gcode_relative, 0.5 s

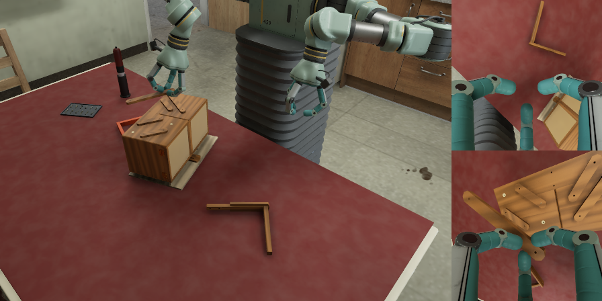R 614 -34 288, 30 -14 -95, -85 41 -33, 17, tips 0 -15 129, 16 6 131, -16 5 131. L 447 332 291, 32 -1 -95, 95 -1 32, 34, tips 0 25 133, 22 -12 132, -22 -13 133. Base. Camera 1219 784 835, -58 -54 -61, -68 73 -1

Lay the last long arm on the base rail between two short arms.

T1 G91 G1 X0.4 Y-0.9 Z-0.2 A0.0 B0.0 C0.0 S1.8
T2 G91 G1 X0.3 Y-0.9 Z0.2 A0.0 B0.0 C0.0 S34.4
M100 (base) 0.0 7.5 0.0
